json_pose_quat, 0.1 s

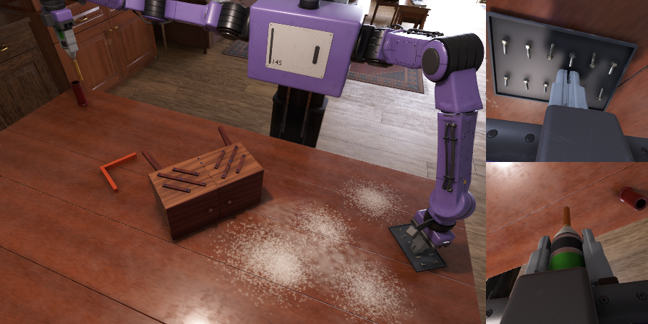R 330 -748 338, 0 0 -100, -24 -97 0, 37. L 437 495 15, -2 3 -100, 83 56 0, 2. Base. Camera 1066 182 785, -68 -25 -69, -38 93 3
{"right": {"position": [0.330, -0.748, 0.338], "rotation": [0.002, 0.993, -0.121, 0.000], "gripper": 0.037}, "left": {"position": [0.437, 0.495, 0.015], "rotation": [0.013, -0.467, -0.884, -0.008], "gripper": 0.002}, "base": [0.000, 0.000, 0.000]}

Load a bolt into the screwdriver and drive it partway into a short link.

{"right": {"position": [0.330, -0.747, 0.339], "gripper": 0.027}, "left": {"position": [0.437, 0.495, 0.020], "rotation": [0.013, -0.466, -0.885, -0.007], "gripper": 0.000}}
